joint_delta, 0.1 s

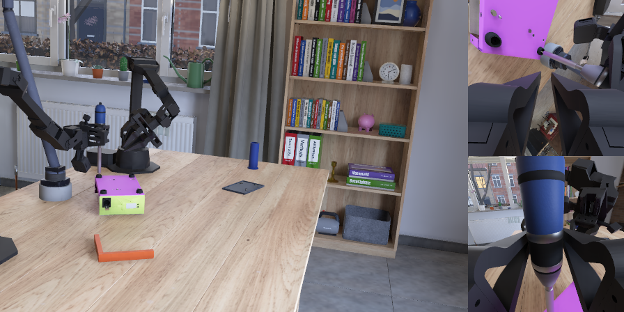R joints 83 11 120 1 -46 -1, 125 73 990, 12 99 9, 99 -13 0, 34. L joints 46 4 110 51 79 -12, 183 120 926, -61 -46 -64, -38 -54 75, 13. Camera 897 -1465 1298, -21 95 -22, 97 23 7

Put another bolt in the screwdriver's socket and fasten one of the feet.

R500500503501500499496
